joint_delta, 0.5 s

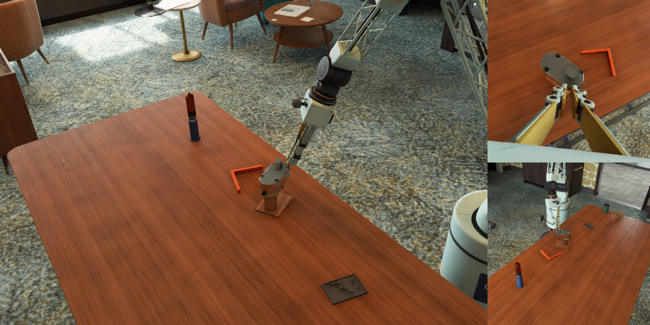R joints 110 24 125 48 20 -77, -125 -673 178, 13 -36 -92, -97 -24 -4, 10. Torso joints 21. Base. Camera 1296 -429 1161, -79 -24 -57, -25 97 -6

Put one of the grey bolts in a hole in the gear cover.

R501502501509498489490
